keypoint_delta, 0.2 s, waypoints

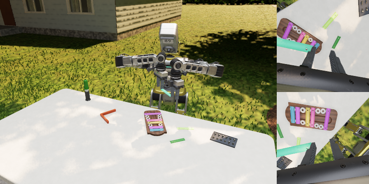R 142 578 1301, -1 100 2, -42 -2 91, 38. L 218 576 1139, 1 100 -1, 43 -1 -90, 38. Base. Camera 835, -1 43 90, 100 2 0

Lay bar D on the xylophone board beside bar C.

R488499504503499489504501499 L479500507496501497498499508 B510500516
